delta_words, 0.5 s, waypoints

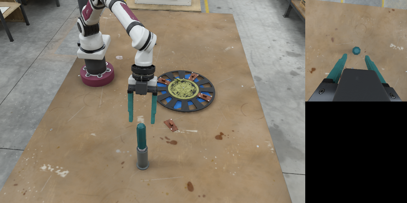R -32 576 525, -4 94 -34, -99 0 11, 58. Camera 1563, 0 69 72, 100 0 0

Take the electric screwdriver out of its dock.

R left 2 down 81 near 30 cw 4 close 12
